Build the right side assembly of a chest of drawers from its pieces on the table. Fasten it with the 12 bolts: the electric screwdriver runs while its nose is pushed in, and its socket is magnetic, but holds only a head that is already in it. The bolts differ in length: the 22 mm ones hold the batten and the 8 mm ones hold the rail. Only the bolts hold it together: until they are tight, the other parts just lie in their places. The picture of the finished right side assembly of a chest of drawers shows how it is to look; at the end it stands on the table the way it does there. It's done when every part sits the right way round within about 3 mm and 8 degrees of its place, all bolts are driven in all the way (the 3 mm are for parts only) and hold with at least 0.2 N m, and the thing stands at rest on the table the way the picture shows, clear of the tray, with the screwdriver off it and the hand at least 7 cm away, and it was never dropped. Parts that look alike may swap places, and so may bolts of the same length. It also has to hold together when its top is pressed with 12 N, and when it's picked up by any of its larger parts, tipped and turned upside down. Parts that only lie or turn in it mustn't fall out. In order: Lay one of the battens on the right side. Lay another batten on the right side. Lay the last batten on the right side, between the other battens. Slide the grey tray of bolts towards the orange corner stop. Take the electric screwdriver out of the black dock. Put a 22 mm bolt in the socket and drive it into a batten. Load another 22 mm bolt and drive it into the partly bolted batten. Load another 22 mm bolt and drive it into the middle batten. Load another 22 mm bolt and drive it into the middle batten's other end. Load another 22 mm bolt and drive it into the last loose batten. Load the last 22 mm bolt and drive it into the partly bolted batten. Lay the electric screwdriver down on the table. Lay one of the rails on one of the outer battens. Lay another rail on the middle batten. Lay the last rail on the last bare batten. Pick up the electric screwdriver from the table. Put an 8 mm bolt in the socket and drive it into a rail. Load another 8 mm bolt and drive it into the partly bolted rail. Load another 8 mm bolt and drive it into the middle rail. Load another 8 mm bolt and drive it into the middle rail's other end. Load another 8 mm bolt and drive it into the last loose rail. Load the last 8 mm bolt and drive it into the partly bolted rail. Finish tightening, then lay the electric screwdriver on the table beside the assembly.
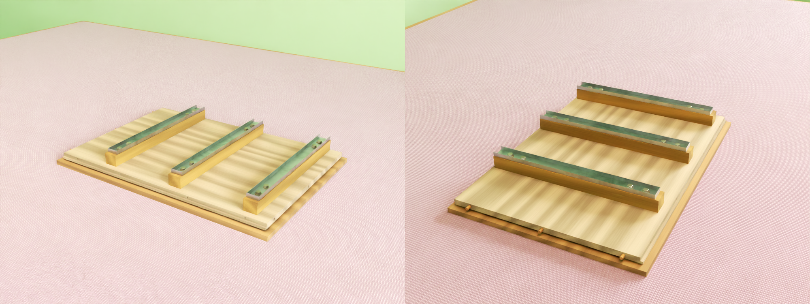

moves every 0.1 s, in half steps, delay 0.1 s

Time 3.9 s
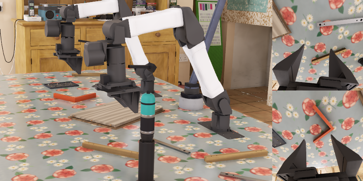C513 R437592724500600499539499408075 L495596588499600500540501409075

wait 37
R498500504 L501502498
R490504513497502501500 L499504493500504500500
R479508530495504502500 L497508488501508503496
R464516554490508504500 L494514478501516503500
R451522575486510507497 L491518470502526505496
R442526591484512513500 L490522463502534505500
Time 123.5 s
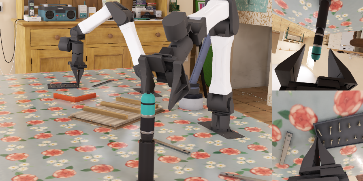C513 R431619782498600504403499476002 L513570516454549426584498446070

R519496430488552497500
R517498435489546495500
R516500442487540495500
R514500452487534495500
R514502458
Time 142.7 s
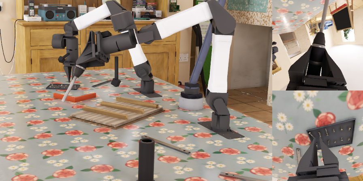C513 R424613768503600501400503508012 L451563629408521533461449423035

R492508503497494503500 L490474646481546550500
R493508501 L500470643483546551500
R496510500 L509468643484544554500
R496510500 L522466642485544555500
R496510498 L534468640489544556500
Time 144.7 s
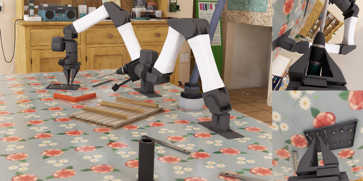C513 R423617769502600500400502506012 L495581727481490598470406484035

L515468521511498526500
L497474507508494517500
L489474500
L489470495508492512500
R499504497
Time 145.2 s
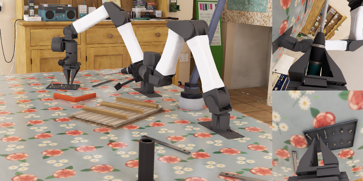C513 R423617769502600500400502506012 L498582731484489598475404485035

hold
hold
hold
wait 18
R495506496
R492510492
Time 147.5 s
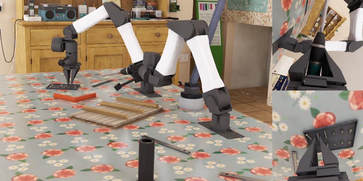C513 R423617769502600500400502506012 L498582731482489598475404485035

R492516492
R492520492
R494518493
R496514494
hold
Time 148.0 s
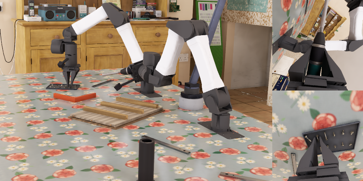C513 R422620768502600500400502505012 L498582731482489598475404485035

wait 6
R495502496
R494500498
R494498498
R494498498499500502497
hold
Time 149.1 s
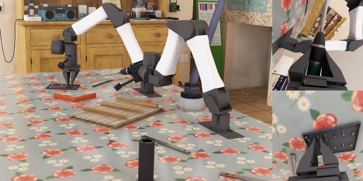C513 R422620768502600500400502505011 L498582731482489598475404485035

R499500497497500501497
R499500497
hold
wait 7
R499496497500500500497
R499488497
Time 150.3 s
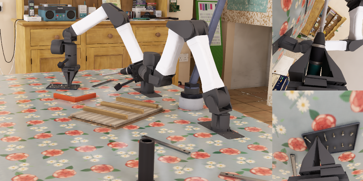C513 R422620768502600499400502505002 L498582731482489598475404485035

R502478496500498500500
R507464494500494500500
R517458486498486499500
R526456474496476498500
R535460463496466498500
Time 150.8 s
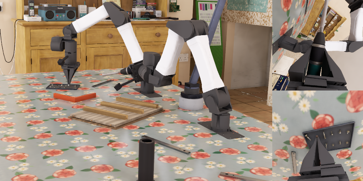C513 R422615768500600500400500503001 L498582731482489598475404485035

R539466454496456500500
R543472449495450502500
R548476449494446504500
R547478450494444504500
R548480453496442505500
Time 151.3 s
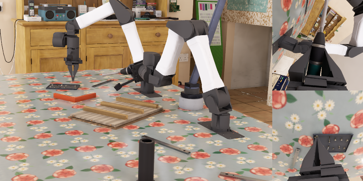C513 R428610760500600498402499478001 L498582731482489598475404485035

R547480457496442505500
R548482459495442507500
R548482464495442507500
R550484465495442507500
R549486467495442507500
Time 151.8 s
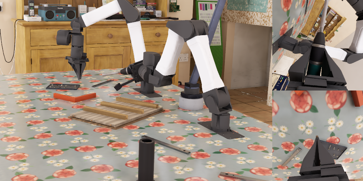C513 R437607752498600496415496448001 L498582731482489598475404485035

R548486468495442507500
R547486470495442507500
R547486472497442507500
R548486475497442507500
R548486479496444505500
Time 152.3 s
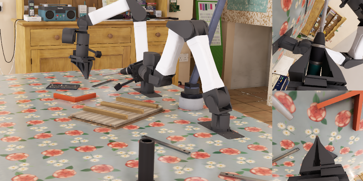C513 R446604746496600494436492423001 L498582731482489598475404485035

R547484481497450503500
R545484482497460501500
R541482485497472501500
R533484488498484499500
R525486491
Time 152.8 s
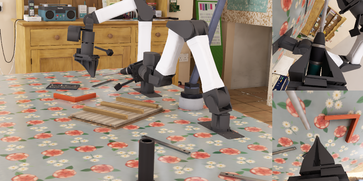C513 R453601742494600492458490410001 L498582731482489598475404485035

hold
hold
hold
hold
hold
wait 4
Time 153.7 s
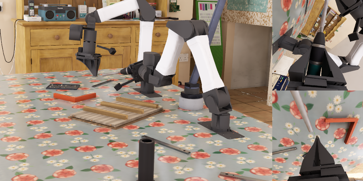C513 R455600742495600492459490409001 L498582731482489598475404485035

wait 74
R510498498
R520498498
R529498497
R536498496
R536498496
R532498496
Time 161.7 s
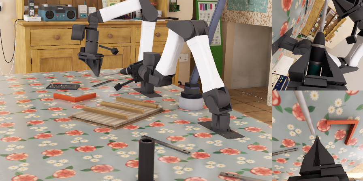C513 R458600742495600492460490409001 L498582731482489598475404485035

R525496498
R517492496
R514490497
R514490497
R516490498
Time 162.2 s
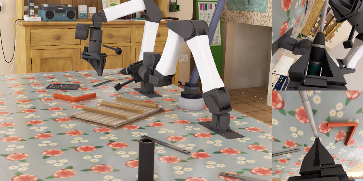C513 R461599741493599492461490409001 L498582731482489598475404485035

R516488498
R514488497
hold
hold
R516494498
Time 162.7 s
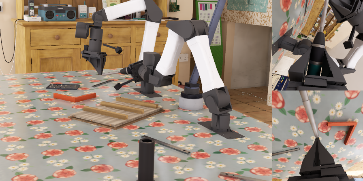C513 R461598741493599492461490409001 L498582731482489598476404485035

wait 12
R521494496497502488500 L493470495509496510500
R534494491495498470500 L482476490508490508500
R547494485493496451500 L473480486507486505500
R549494486494496439500 L473480486
R549490488491496440500 L475478487507486505500
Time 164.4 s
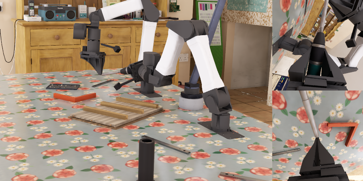C513 R461598741501600492460493409001 L497582731482490598476404485035

R548486490480500455500
R548482490466504473500
R546482489455508488500
R541482485447510497500
R536482483442510504500
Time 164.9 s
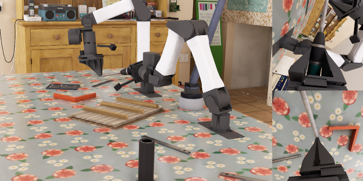C513 R462599741512597480455487411001 L497583731482490598476404486035

R531482478440508507500
R529482478442506508500
R527480477449504507500
R527480477460500502500
hold
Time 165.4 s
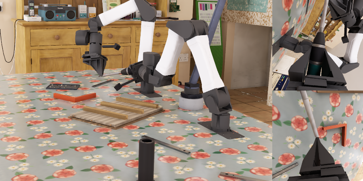C513 R462599741498589455452459422001 L498583731483490598475404486035

hold
R530482480
hold
hold
hold
hold
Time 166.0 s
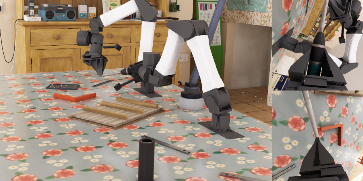C513 R461599741495586450455453424001 L497583731482490598476404486035

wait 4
L475474487
hold
R533484484482502486500
R532484481471506492500
R530484480458510497500 L477474488
R526482480448514504500
R522480479444514509500
R515480480445512511500 L475472487
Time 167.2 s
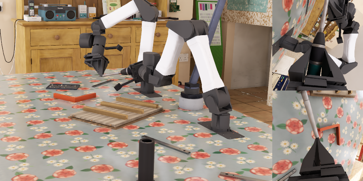C513 R462599741489580441452443433001 L498583731482490598475404486035

R513480479452508510500
R513480479464504504500
hold
R517480481
hold
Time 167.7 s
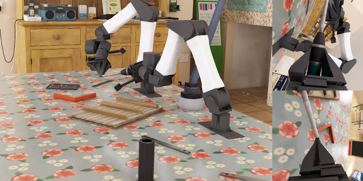C513 R461599741478565427455427449001 L497583731482491598475404486035

hold
hold
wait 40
R519484486488500488500 L481470490509488510500
R508490492493500495500 L492466494510494513500
R498494499496500500525 L501462498512500514500
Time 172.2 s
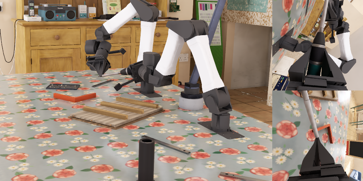C513 R461599740477564426456426450001 L497583731481490598475404486035

R496494498497500503500 L503462497
hold
R496498498
R497498501499500502500
R502498505500500500500 L503464499510500513500
R507496509503498497500 L504466500
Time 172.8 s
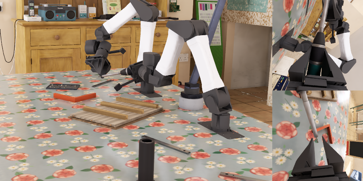C513 R461599740476563426456425450026 L498583731482490598475404486035

R507492514504498495500
R510488513505496493503 L501464498509498510500
R508488506507492488500 L488458493509496508500
R507492494512488483494 L473450486510490502500
R500502478516484478500 L454436476509484495500
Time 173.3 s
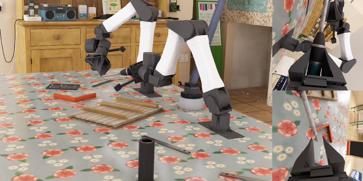C513 R461597742478564427456426449029 L498583731482491598475404486035

R493512465522484474497 L436424462508478486500
R488518451527486472500 L423416446506470476500
R480522444531488474500 L419416431504466469500
R477526436534490475500 L420412418505464467500
R473528430535492480496 L424420407503462462500
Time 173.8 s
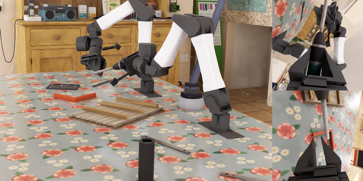C513 R460597734496573432456437436020 L487573724469492595467407482035

R474528424538496483500 L434432400503462458500
R476528418538498488500 L446440397504462454500
R482528414536500491500 L458450395508462456500
R486528409535502495496 L466458396511462455500
R491528409533504499500 L473464399514462456500
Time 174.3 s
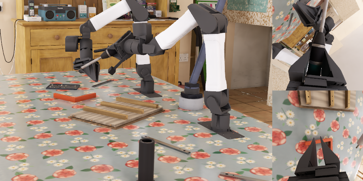C513 R457601718510584447459455421016 L475558707448500586452417471035

R492524407531506504500 L479462402516462457500
R495522409527508507500 L488464401519460460500
R498518408525508508497 L497462401520460463500
R503516406522510509500 L504464398522458464500
R507516401519510510500 L512464394524458464500
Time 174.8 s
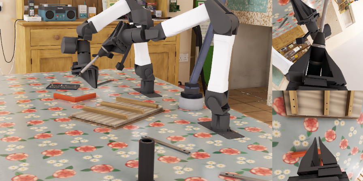C513 R458604700511592461462468413008 L471553688431510572441434453035

R514514401516510513500 L519464393525456467500
R518514401513510514500 L525468395527456468500
R521512405512510514500 L527478401527456468500
R525512406509512515503 L527490407527458468500
R528508410507512514503 L524504417527458468500
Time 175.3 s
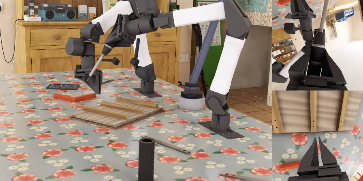C513 R463606681506595470465473410008 L475548669418519555444453432035

R531506411506512516495 L522514427527460466500
R533506412504512517500 L522518433529460467500
R537508413502512516495 L523520436529458469500
R542510416500512515500 L525520437530458471500
R546508417498510514500 L525522437530456471500
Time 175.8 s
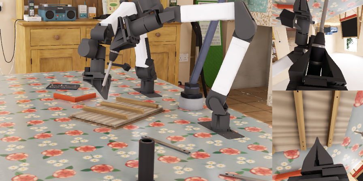C513 R472607665498596473466474410000 L479552655413532538454474415035

R543510425496510514500 L524524438529456473500
R538514436495510511500 L525526441528458475500
R527524453 L521526450524462480500
R519532467 L515524459519470486500
R505536478498508506500 L504520471514482497500
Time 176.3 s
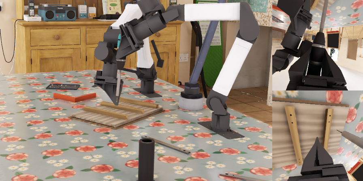C513 R482610652492596472467471410000 L484559643413545522473494404035

R499536487 L494512482510492507500
R493528491 L487502490
R491520492 L481488498
L479476504
hold
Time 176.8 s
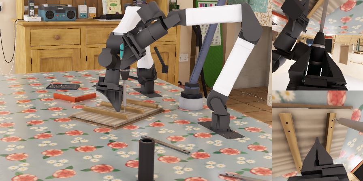C513 R484615650490596472465471411000 L487567638416551517480499402035

hold
R495504496
hold
hold
hold
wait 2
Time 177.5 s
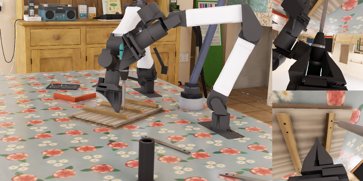C513 R483616650490595471465470411000 L486567638415550517480499402035

hold
hold
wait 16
L482472506
L481476503
L480478502
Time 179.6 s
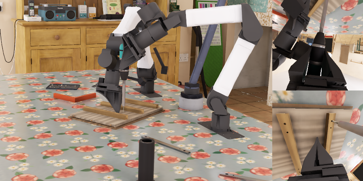C513 R483616650490595471465470411000 L486567638415550517480499402035

L480480502
L479480504
hold
hold
hold
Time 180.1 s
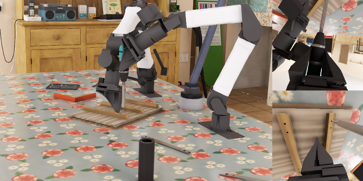C513 R483616650490595471465470411000 L486568638415550517480500402035

hold
hold
hold
hold
hold
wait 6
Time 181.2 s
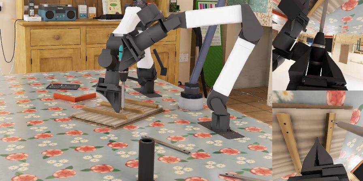C513 R483616650490595471465470411000 L486568638415549517480500402035

hold
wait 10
L481474503
L482474501
hold
hold
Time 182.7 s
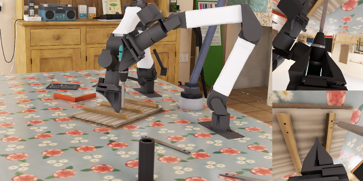C513 R483616650490595471465470411000 L486568638415549517480500402035

hold
hold
hold
hold
hold
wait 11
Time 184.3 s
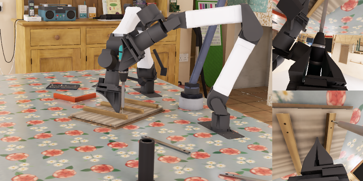C513 R483616650490595471465470411000 L486568638415549517480500402035

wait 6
L483476504
L483478504
L482480506
L482480506
L482480506
L481478505
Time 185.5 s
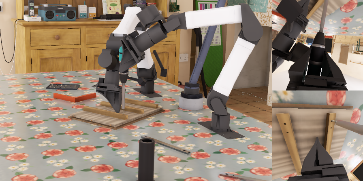C513 R483616650490595471465470411000 L486569638415550517480500402035

L483480504
L483478504
L483478504
hold
hold
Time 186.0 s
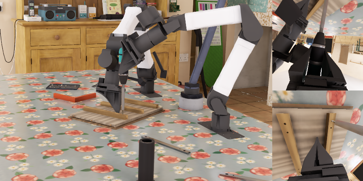C513 R483616650490595471465470411000 L486570638415549517480500402035

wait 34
L483472504
hold
hold
hold
hold
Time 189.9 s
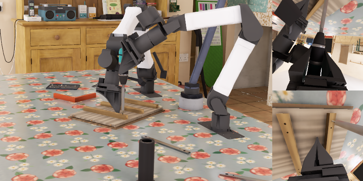C513 R483616650490595471465470411000 L486571637415549517480500402034

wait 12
R497504497 L483476504
L482482506
R497506497 L482488506
L484490506
R496510500 L490496502501502509500
R497514507504502502500 L498508499499502502500
R497516512506502502500 L508520497498502495500
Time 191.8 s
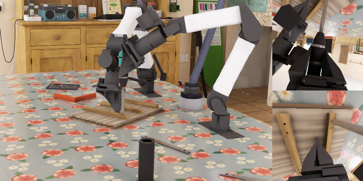C513 R483616650490595471465470411000 L486573638415549517480500402034

R500518515508502501500 L517536496497502488500
R499520517510502502500 L525546498496502483500
L530552495494502478500
L530552495
L531550494
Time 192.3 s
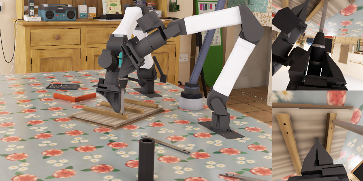C513 R483617650490595471465470411000 L486575638415550518480501402034

hold
hold
L529548493
L529548493495500476500
hold
